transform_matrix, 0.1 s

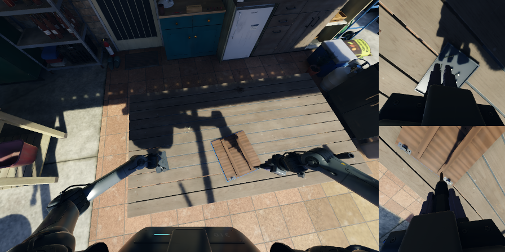R 267 -457 230, 1 0 -100, 93 -36 1, 29. L 319 247 44, 15 14 -98, 66 -75 0, 10. Base. Head 0 69. Camera 216 0 1001, 36 0 -93, 0 -100 0
right matrix: 0.362 0.932 0.007 0.267 0.932 -0.362 0.003 -0.457 0.005 0.005 -1.000 0.230; gripper: 0.029
left matrix: 0.734 0.662 0.151 0.319 0.648 -0.750 0.135 0.247 0.203 -0.002 -0.979 0.044; gripper: 0.010
base: 0.000 0.000 0.000
head: 0.001 1.200

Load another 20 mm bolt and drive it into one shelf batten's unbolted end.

right matrix: 0.362 0.932 0.007 0.268 0.932 -0.362 0.003 -0.457 0.005 0.005 -1.000 0.229; gripper: 0.000
left matrix: 0.734 0.662 0.151 0.319 0.648 -0.750 0.135 0.247 0.203 -0.001 -0.979 0.041
